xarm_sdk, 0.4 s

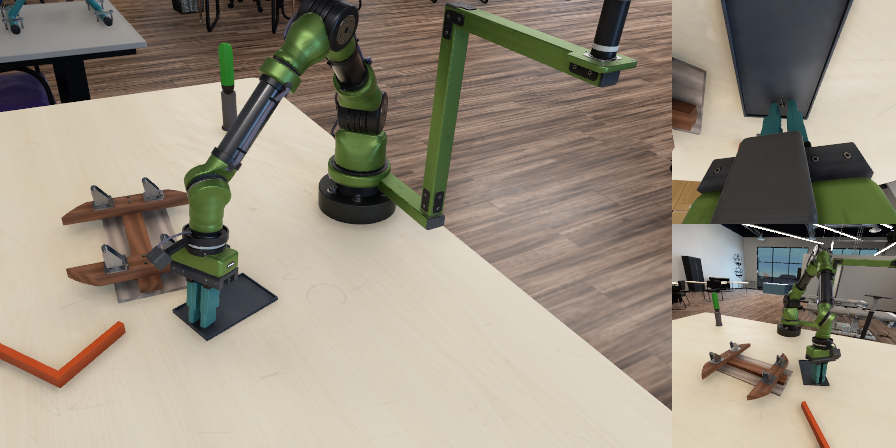R 419 226 18, 15 10 -98, -57 82 -1, 13. Camera 602 977 674, -42 -74 -54, -88 47 3
arm.set_servo_cartesian([418.6, 225.6, 18.2, -179.7, 10.5, -145.5])
arm.set_gripper_position(118)

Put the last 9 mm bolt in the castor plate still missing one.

arm.set_servo_cartesian([418.7, 225.3, 17.4, -179.7, 10.6, -145.5])
arm.set_gripper_position(0)
